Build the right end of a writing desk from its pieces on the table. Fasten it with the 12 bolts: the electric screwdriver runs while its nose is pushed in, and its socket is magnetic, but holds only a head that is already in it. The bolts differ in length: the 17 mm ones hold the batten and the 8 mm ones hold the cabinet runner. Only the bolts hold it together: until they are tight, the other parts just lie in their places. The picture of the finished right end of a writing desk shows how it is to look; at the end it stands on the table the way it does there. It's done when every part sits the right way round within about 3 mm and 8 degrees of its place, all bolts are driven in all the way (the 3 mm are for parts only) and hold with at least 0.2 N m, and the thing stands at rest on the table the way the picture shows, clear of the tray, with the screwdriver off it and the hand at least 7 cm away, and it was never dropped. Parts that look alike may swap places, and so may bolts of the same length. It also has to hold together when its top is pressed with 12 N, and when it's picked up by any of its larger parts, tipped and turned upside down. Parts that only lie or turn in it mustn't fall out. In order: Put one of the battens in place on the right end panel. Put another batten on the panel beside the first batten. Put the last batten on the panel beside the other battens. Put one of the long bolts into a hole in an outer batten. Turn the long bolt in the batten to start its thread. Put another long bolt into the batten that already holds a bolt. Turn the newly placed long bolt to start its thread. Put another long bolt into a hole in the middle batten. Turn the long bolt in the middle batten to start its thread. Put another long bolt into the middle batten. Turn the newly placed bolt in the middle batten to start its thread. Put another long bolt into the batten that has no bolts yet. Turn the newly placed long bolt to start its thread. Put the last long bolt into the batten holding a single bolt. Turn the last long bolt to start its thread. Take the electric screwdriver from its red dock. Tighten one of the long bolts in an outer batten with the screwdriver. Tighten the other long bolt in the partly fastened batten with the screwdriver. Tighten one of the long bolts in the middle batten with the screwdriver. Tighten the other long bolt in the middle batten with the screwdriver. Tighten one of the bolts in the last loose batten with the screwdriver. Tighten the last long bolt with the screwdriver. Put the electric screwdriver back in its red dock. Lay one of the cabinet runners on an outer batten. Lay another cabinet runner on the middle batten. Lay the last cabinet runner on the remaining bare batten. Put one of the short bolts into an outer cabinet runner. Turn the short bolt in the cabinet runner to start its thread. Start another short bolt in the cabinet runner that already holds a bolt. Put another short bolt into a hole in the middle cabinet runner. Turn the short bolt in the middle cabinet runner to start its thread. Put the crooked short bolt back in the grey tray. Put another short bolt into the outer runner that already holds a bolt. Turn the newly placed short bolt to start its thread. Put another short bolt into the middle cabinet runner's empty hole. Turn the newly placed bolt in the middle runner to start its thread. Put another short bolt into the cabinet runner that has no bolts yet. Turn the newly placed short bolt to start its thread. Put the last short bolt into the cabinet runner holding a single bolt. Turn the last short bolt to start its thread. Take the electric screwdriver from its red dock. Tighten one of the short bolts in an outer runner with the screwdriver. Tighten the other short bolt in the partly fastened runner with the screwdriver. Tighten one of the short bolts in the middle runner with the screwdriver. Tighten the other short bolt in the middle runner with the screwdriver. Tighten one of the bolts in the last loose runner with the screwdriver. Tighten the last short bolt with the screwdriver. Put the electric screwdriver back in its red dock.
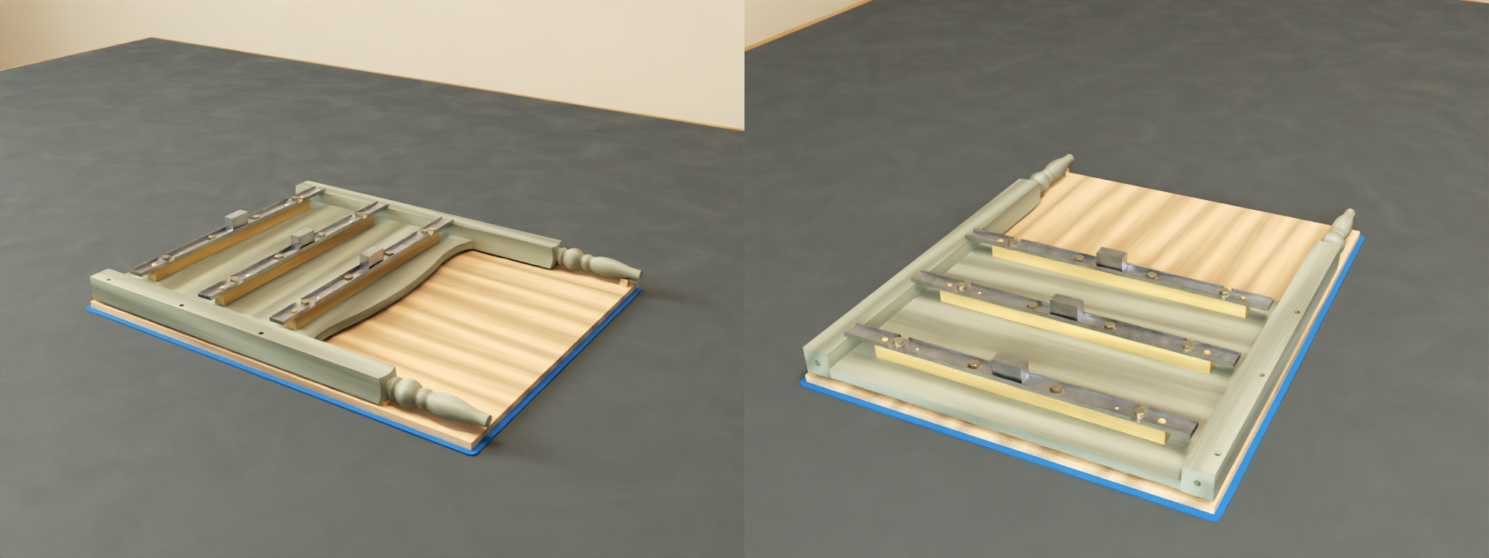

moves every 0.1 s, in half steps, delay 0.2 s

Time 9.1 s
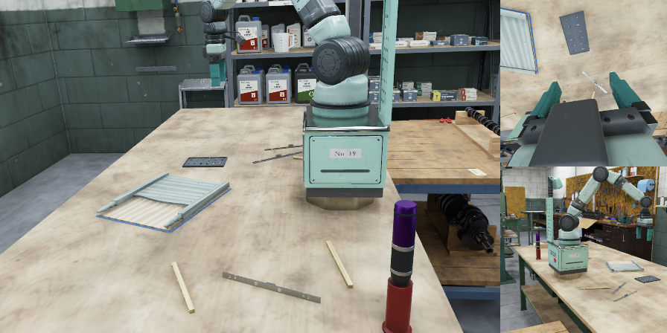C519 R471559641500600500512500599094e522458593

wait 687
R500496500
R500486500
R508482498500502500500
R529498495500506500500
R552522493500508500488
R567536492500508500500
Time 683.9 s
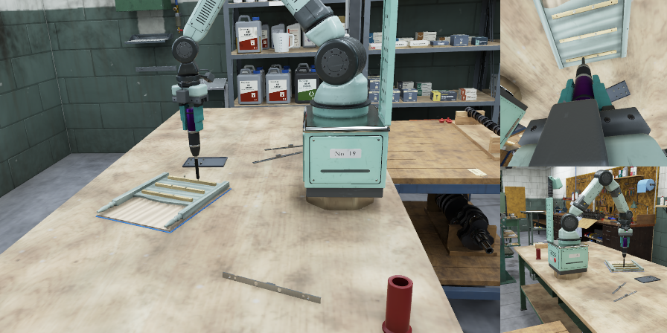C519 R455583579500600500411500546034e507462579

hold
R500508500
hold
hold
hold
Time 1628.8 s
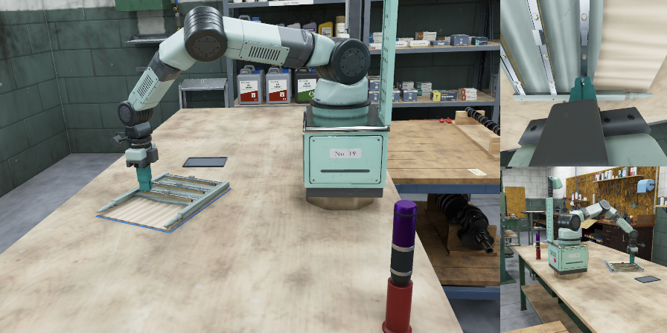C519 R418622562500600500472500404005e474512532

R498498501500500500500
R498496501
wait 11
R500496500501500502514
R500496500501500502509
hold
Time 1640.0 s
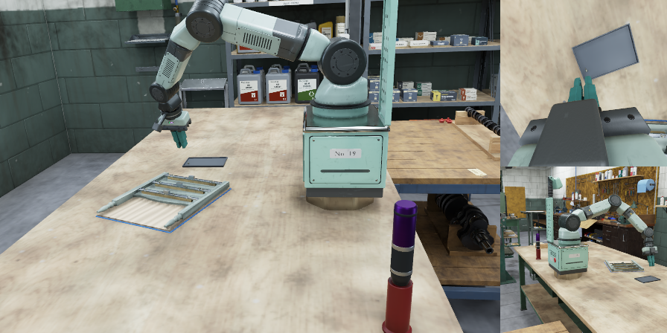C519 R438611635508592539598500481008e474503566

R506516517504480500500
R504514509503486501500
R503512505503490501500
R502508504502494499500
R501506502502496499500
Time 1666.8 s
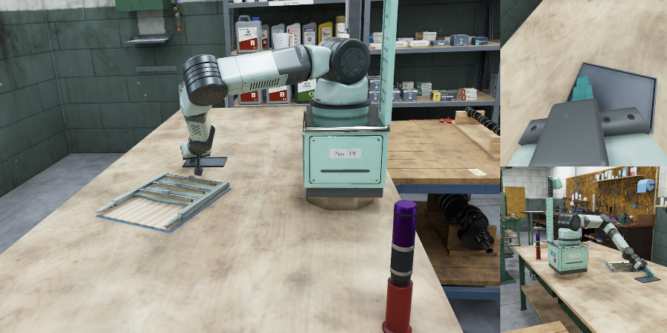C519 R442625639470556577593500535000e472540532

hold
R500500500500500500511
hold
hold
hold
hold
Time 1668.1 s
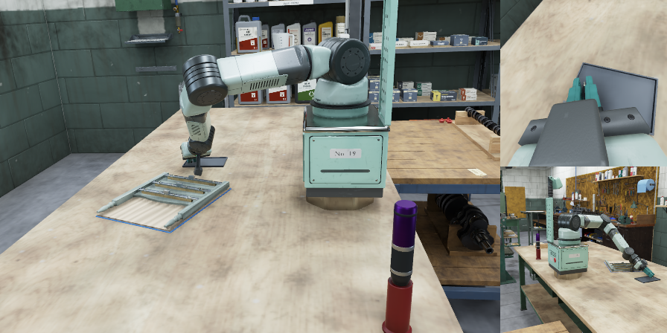C519 R442625639471556577594500535011e471540533

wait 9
R500500500500500500497
hold
R500500500500500500509
R500500500500500500497
hold
hold
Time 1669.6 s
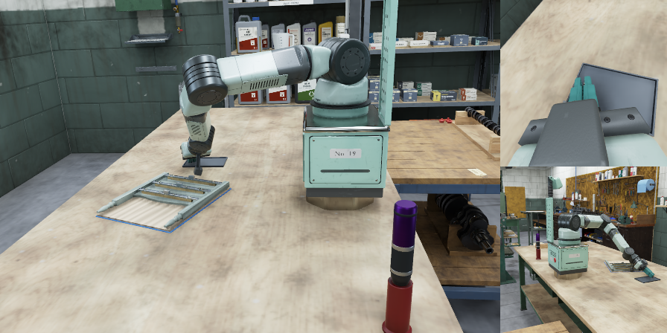C519 R442625639470556577593500535007e471540533

R500500500500500500505
hold
hold
hold
hold
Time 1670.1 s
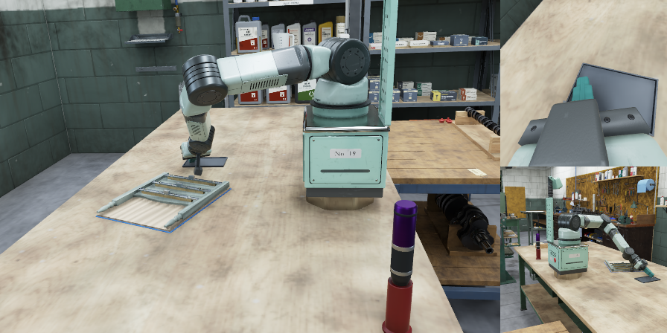C519 R442625639470556577593500535004e471540533

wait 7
R500500500500500500507
hold
R498498501
R498496501
R500492500
R502488499
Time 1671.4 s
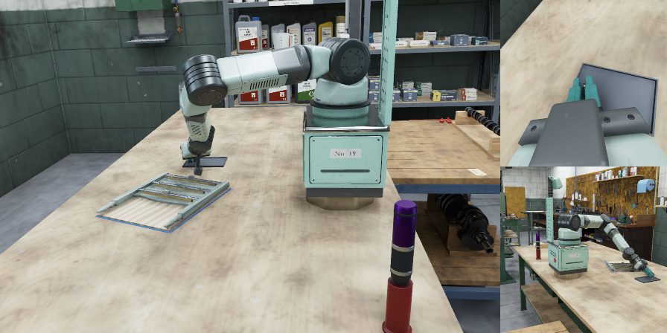C519 R441625639470556577593500536011e471539533

R500484500
R500482500
R500484500
hold
hold
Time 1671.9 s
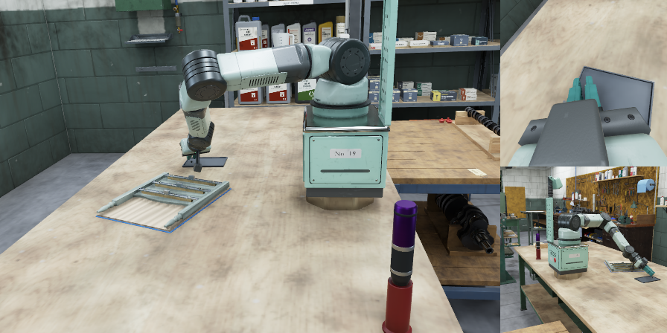C519 R442621639470556577593500535011e471535533

hold
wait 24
R500496500
R500486500
R501476502496502497500
R499470503484506494500
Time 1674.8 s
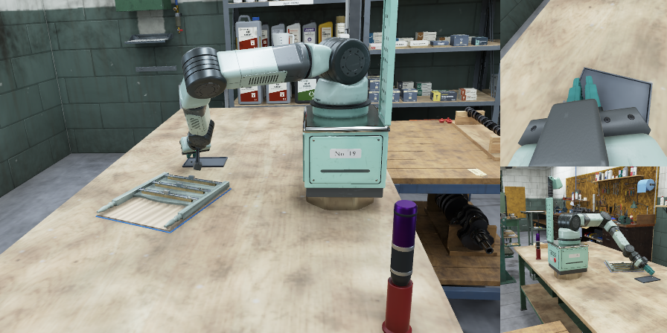C519 R442620639471556577594500535011e471534533

R500472504471510490500
R499478507463512489500
R499490507461512488500
R499498507464510491500
R498504505470508493500
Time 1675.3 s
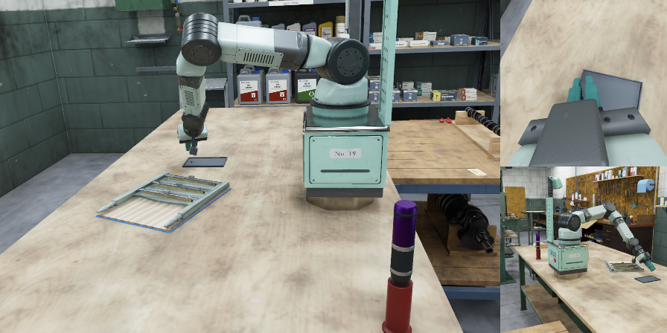C519 R442614640483576562596500527011e472508553

R499508503477508493500
R501508502483506497500
R501508502486504498500
R501510502488502499500
R497510499493502499500
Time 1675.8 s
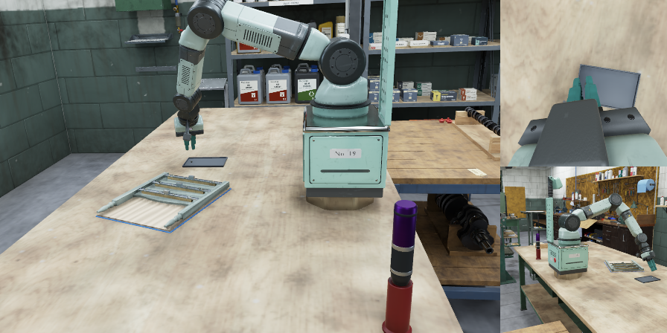C519 R442615641490587548598500521011e475500571

R500508500496502500500
hold
hold
hold
hold
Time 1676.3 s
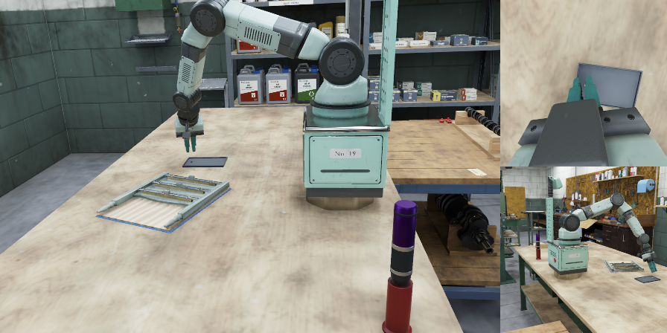C519 R442617642491590543598500520011e476501574

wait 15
R500506500500498500500
R499514498500494500500
R500520500499490498500
R498522501499484498500
R498518501500484500500
R497514499501486502500
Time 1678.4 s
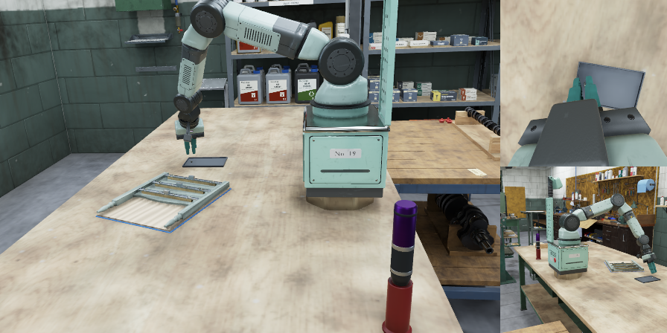C519 R441620641489590543597499525011e476502577

R497512499500488500500
R500510500500492500500
R500510500500494500500
R500512500
R500510500
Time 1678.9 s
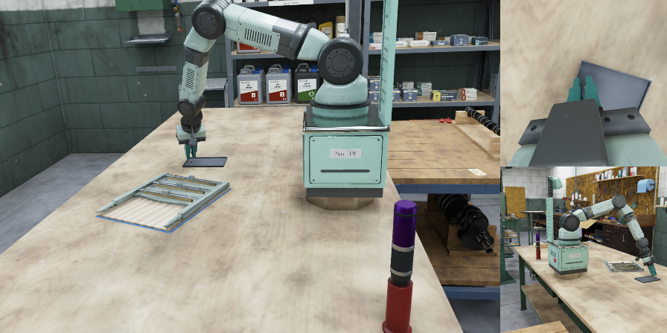C519 R441624641484590541593500536011e476503580

R500508500
hold
R501502502
R504500503
hold
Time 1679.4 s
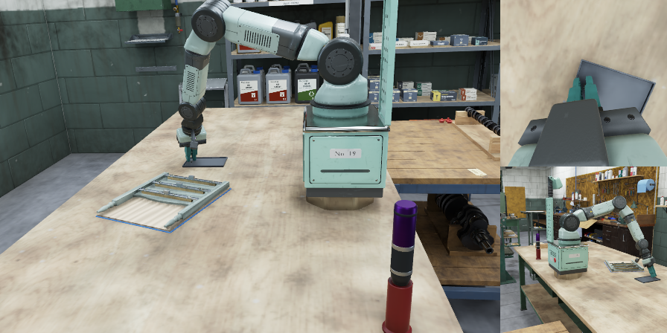C519 R441626641484590541593500537011e476505580

R504500500
R505500502
hold
R504500503
hold
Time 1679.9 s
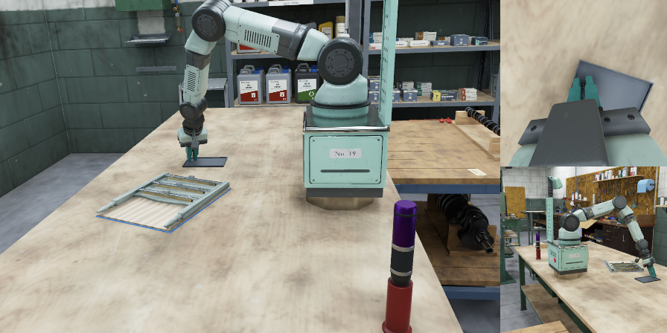C519 R442626642484590541593500537011e476505581

hold
hold
hold
hold
hold
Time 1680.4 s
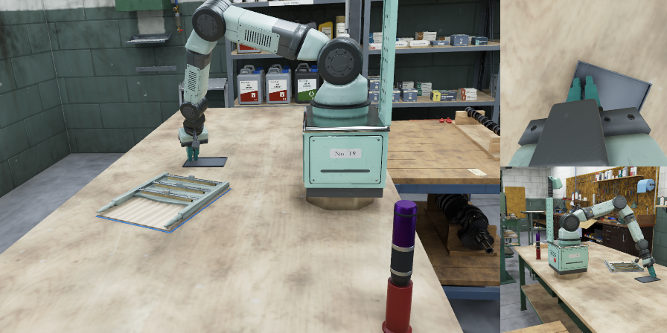C519 R442626642484590541593500537011e476504581

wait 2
R500496500500498500500
R500488500500494500500
R499484498500488500500
R496484497500484500500
R496484497500482500500
R497486499500482500500
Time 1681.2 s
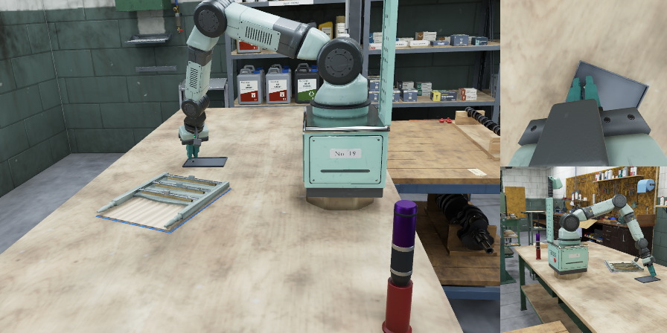C519 R442623642480590540589499545011e478501583

R496486497500484500500
R499488498500488500500
R499486498
R499486498
R499488498
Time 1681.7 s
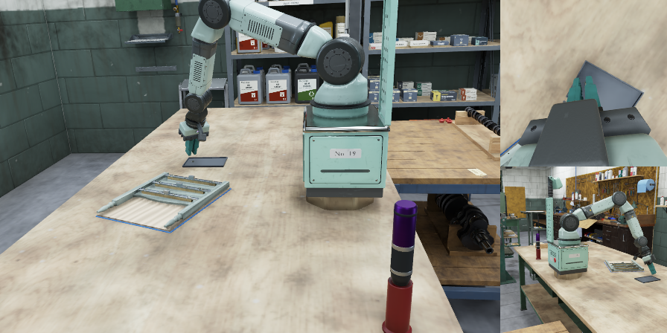C519 R441619641476590537584500555011e481496587

R499490498
R500494500
hold
R500500500
hold
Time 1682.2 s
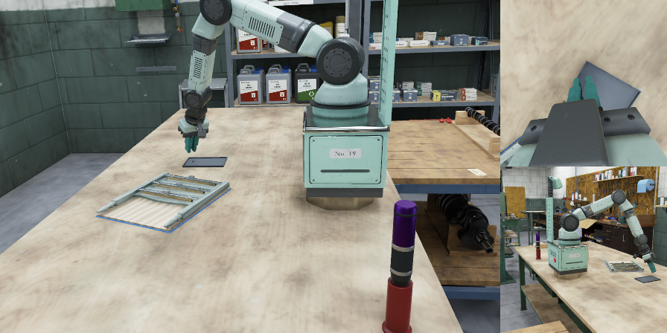C519 R441617641476590537584500554011e482495586

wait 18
R502502499500498500500
R505506496504498503500
R506510495507498505503
R506512495512496510500
R505510496518494514497e473526453
R505510496521492516495
R503508496525492519500
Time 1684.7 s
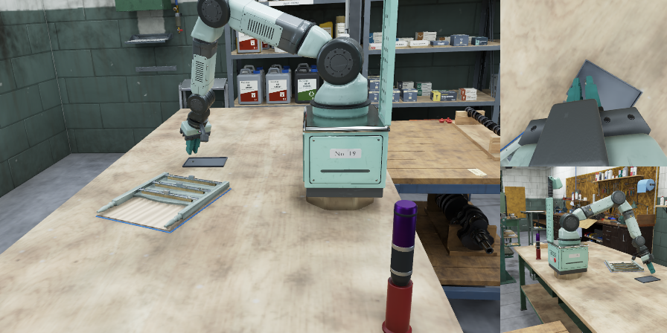C519 R443619640469584544582501557009e478498580

R503506501527492518500
R500504500524492517500e472556442
R501502502521494516500
R500502500520494515497
R502504499517496512500
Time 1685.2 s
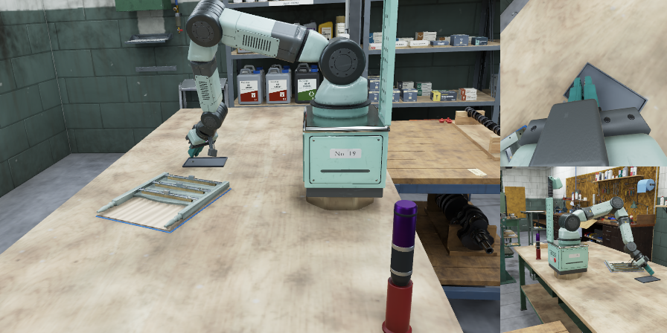C519 R443621640452567557577501563008e471511565

R499504498512496507500
R500504500510496506500
R500504500507498505500
R504508498
R502510499
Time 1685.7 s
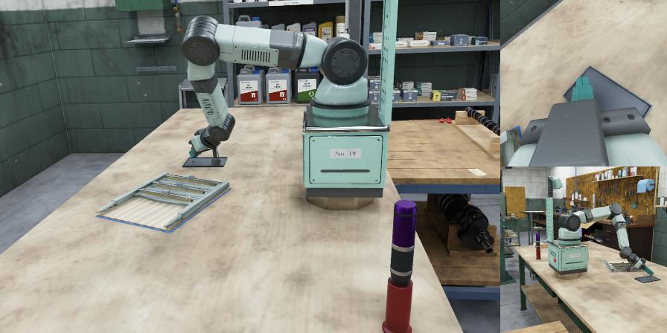C519 R443622639445556562575500566000e469520560

R500510500
R500508500
hold
hold
hold
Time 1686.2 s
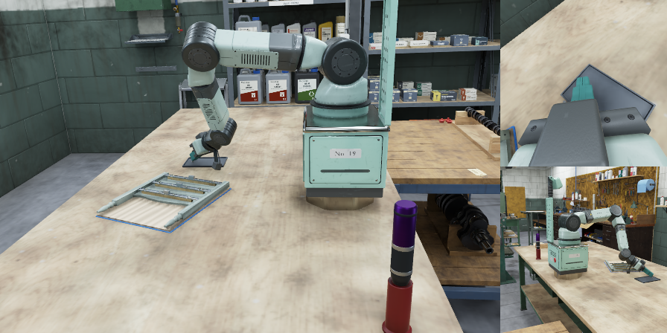C519 R443624639445556562575500566000e469522560

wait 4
R498502501
R496506502
R498506501
R500506500
R499504503
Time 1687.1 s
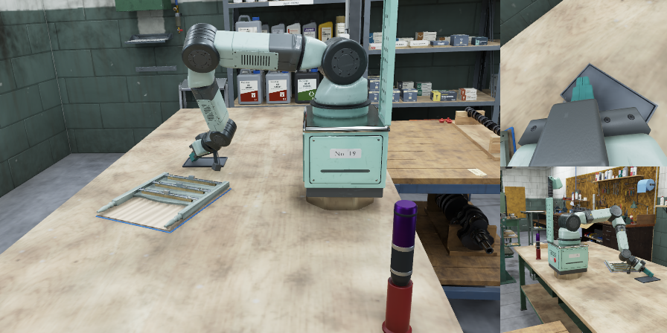C519 R443625640445556562575500566000e469523560

hold
R499500503
R497500504
hold
hold
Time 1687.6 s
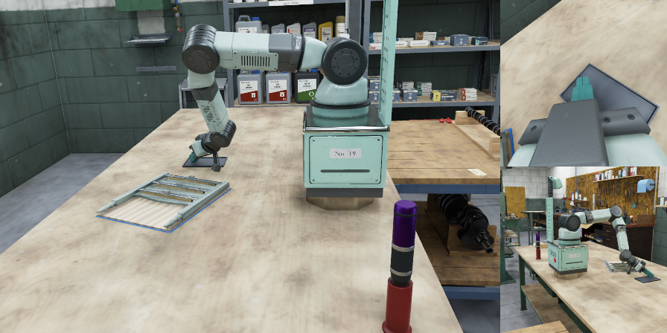C519 R442625640445556562575500566000e469523561

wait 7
R500500500500500500511
hold
hold
hold
hold
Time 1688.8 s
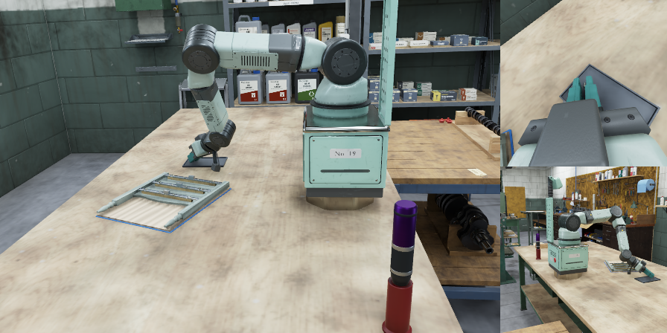C519 R442625640445556562575500566011e469523561

R498502501
R497502504
R497500504
R497498504
hold
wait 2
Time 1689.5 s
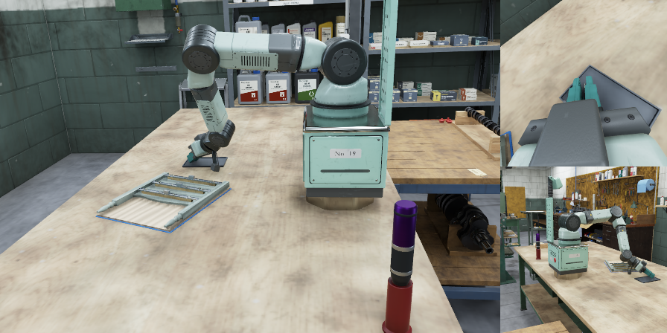C519 R442625641445556562575500566011e469523561

hold
hold
hold
hold
hold
hold
hold
hold
hold
hold
R502500499
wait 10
R498500501
hold
hold
hold
